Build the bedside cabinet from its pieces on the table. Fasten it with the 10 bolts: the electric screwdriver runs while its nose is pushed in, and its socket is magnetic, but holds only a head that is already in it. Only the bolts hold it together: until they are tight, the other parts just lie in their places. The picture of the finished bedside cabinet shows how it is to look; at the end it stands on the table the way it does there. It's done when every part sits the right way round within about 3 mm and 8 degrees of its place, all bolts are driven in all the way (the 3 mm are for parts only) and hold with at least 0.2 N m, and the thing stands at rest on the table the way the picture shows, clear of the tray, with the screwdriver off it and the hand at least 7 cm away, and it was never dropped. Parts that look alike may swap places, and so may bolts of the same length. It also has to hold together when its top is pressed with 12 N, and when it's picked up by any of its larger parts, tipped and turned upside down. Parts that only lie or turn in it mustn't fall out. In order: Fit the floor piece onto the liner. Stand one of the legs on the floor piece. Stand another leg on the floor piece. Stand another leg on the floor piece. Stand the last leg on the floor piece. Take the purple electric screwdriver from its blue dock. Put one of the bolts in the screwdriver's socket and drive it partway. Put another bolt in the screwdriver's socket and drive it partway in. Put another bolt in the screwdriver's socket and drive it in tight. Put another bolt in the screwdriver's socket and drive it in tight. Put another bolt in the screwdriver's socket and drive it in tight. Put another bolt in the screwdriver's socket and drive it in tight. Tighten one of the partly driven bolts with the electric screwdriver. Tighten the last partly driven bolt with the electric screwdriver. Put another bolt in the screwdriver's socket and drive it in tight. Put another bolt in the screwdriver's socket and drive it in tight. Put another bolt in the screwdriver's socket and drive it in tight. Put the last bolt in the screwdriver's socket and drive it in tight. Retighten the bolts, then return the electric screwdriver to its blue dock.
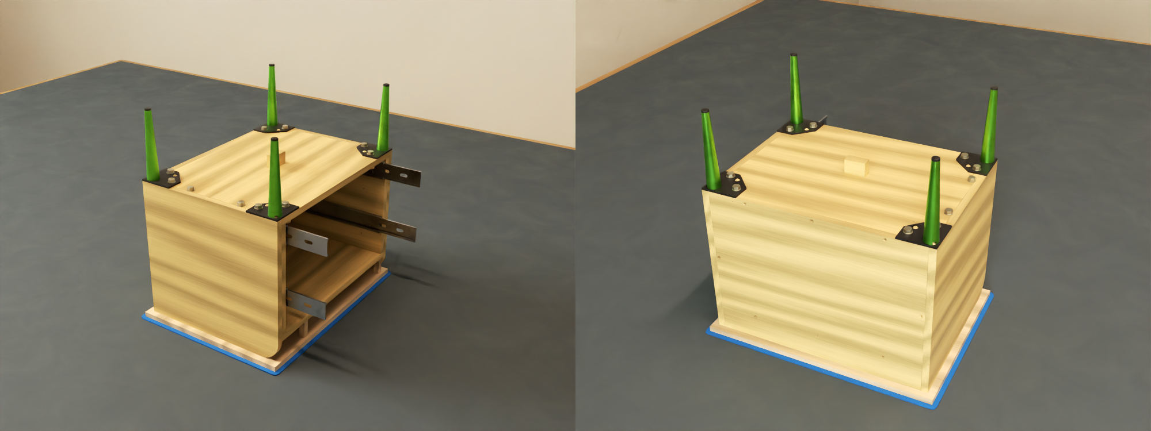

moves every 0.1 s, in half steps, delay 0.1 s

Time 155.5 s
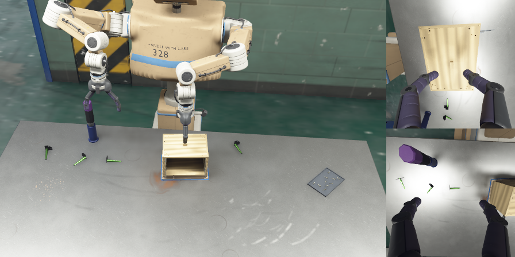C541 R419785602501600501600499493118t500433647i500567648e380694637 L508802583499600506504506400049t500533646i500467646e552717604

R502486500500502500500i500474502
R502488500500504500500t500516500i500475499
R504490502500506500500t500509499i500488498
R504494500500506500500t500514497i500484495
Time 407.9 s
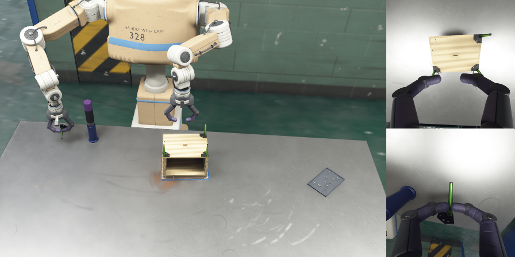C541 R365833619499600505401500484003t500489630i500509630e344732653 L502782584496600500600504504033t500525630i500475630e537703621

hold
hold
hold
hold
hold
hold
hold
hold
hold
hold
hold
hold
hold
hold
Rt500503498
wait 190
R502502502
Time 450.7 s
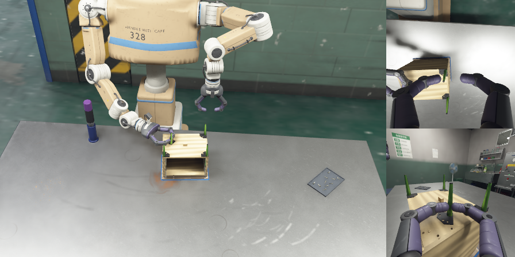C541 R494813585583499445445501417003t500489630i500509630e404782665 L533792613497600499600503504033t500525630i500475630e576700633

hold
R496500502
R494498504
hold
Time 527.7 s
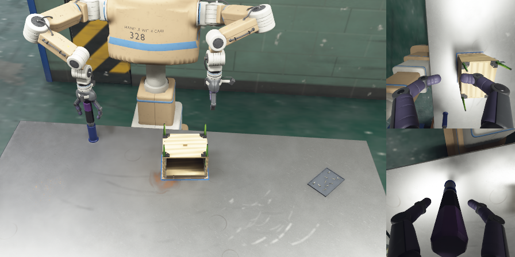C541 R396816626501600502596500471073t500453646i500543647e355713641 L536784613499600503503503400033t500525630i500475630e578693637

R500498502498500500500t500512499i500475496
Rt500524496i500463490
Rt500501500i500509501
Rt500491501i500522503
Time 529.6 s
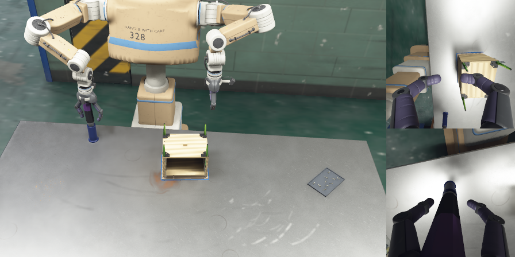C541 R396818626501600501596499471066t500459646i500541646e355715641 L536784614499600503503503400033t500525630i500475630e578693637

Rt500505500i500495500
Rt500505500i500495500
Rt500505500i500495500
Rt500505500i500495500
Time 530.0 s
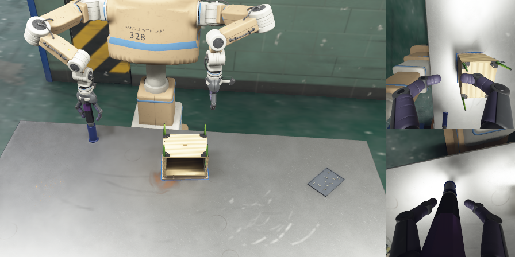C541 R396818626501600501596499471053t500465646i500535647e355715641 L537784614499600503503503400033t500525630i500475630e578693637

Rt500505500i500495500
Rt500505500i500495500
Rt500505500i500495500
Rt500505500i500495500
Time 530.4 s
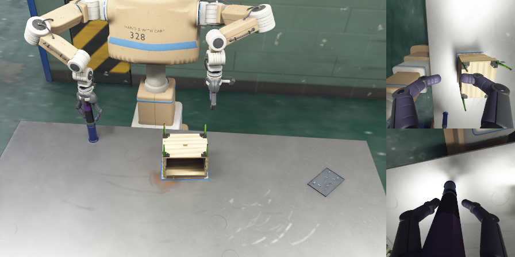C541 R396818626501600501596499471041t500472646i500529647e355715641 L537784614499600503503503400033t500525630i500475630e578693637

Rt500499500i500495500
Rt500499500i500495500
Ri500495500
Ri500495500
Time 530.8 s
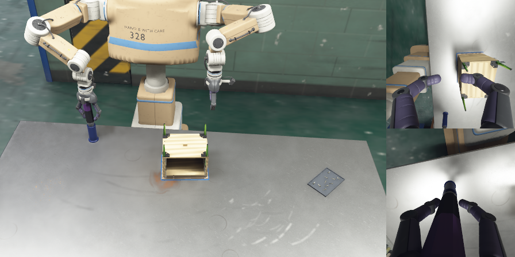C541 R396818626501600501596500471035t500472646i500523647e355715641 L536784614499600503503503400033t500525630i500475630e578693637

Ri500495500
Ri500495500
Rt500507498i500492497
Rt500518494i500477490
Rt500527489i500465480
Rt500528488i500463478
Rt500528488i500462478
hold
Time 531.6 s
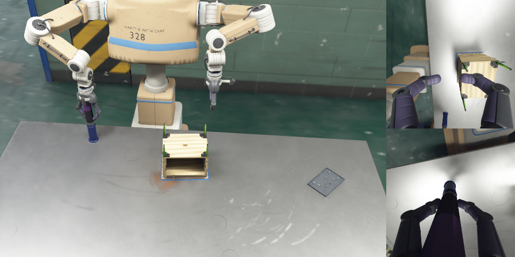C541 R396819626501600501596499471027t500475645i500518646e355716641 L536784613499600503503503400033t500525630i500475630e578693637

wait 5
Re468622534
hold
R494486502i500464479
R496468504e496488502
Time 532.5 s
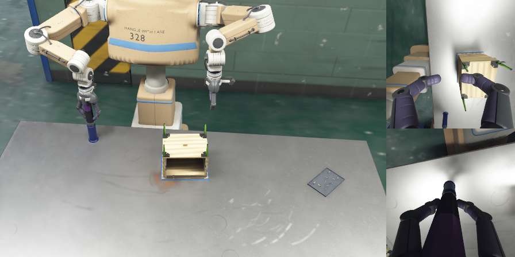C541 R397818626501600501596499471027t500474645i500517646e352728644 L536784613499600503503503400033t500525630i500475630e578694637

R500442502t500527489i500462478e500440492
R500418502e502420494
R500408502500500502500e502412498
R500404502e506406502
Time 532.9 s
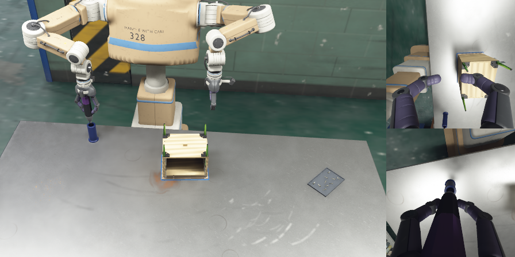C541 R396806626501600501596499471027t500474645i500517646e350721645 L536784613499600503503503400033t500525630i500475630e578693637

R498420504e506418506
R500428500e505426510
R500458502
hold
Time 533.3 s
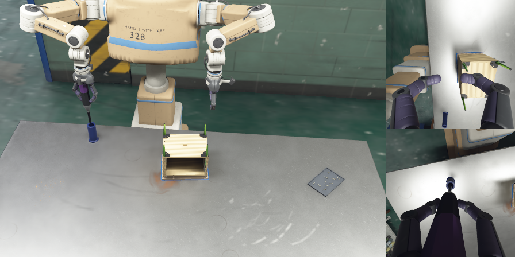C541 R396792626500600501596500471027t500474645i500517646e351704646 L536784614499600503503503400033t500525630i500475630e578693637

R500490500
hold
hold
hold
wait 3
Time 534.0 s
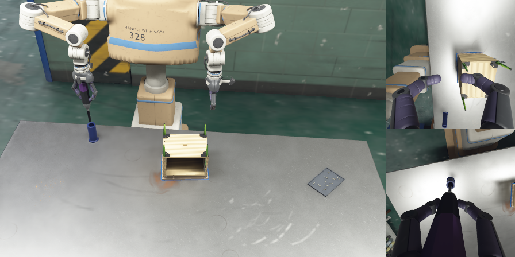C541 R396791626500600501596500471027t500474645i500517646e351702646 L536784613499600503503503400033t500525630i500475630e578693637

hold
hold
hold
hold
hold
hold
hold
Ri500462477
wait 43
R500494504
R502478504e506476502
R506454502e510452507
R522430503e527426509
R542418506e545410510
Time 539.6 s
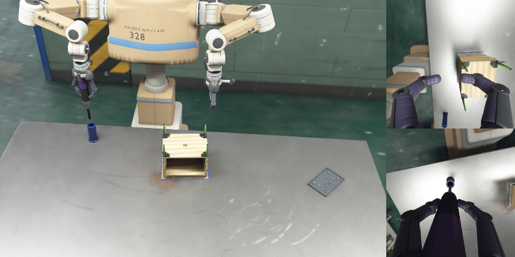C541 R397786626500600501596500471027t500474645i500517646e352698647 L536784613499600503503503400033t500525630i500475630e578693637

R564418504e564414500
R582428503502500502500
R596436503
R596440505
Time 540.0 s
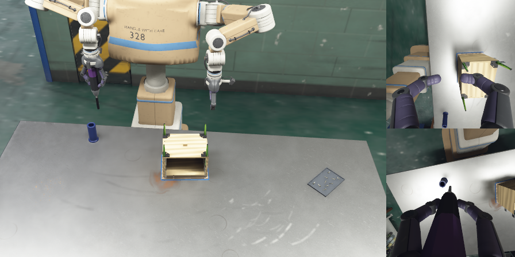C541 R410771626499600502596501471027t500474645i500517646e363681647 L536784614499600503503503400033t500525630i500475630e578693637

R592442505500500500500
R589442507e580464497
R590440505500500500500
R594440505
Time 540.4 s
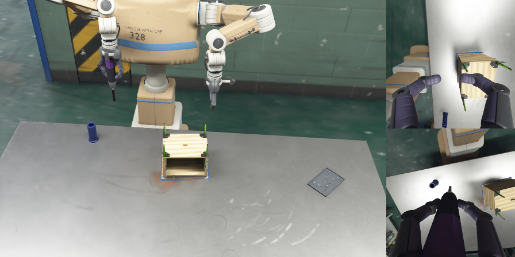C541 R429760627498600502596502471027t500474645i500517646e379674645 L537784613499600503503503400033t500525630i500475630e578693637

R594442505e591468517
R590444505500500500500e592462531
R570454506
R550464505
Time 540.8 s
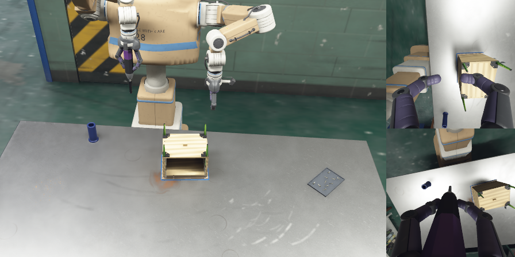C541 R448749627497600502596503471026t500474645i500517646e398667649 L537784613499600503503503400033t500525630i500475630e578693637

R524480505
hold
hold
hold
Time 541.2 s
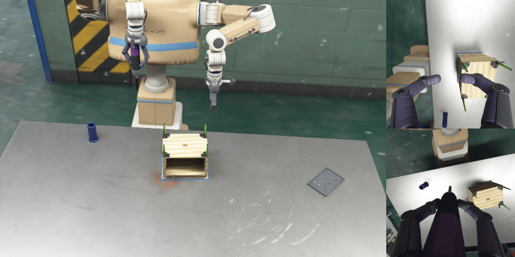C541 R453746628498600502596503471027t500474645i500517646e405665651 L537784613499600503503503400033t500525630i500475630e578693637

hold
hold
B500502500
Ri500462476 B501509500
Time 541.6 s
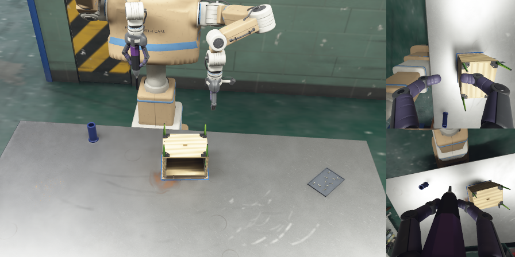C541 R454746628498600502596503471027t500474645i500517646e405665651 L537784614499600503503503400033t500525630i500475630e578693637

B503519500
B505529501
B507539501
B509549501
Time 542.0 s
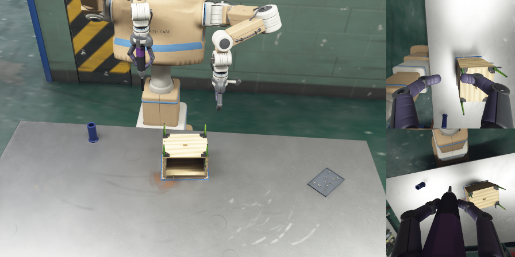C541 R461746626498600502596502471026t500474645i500517646e412665650 L545784612499600503504503400033t500525630i500475630e585693636

B510556501
R502494504 B511562501
B511567502
B512571502
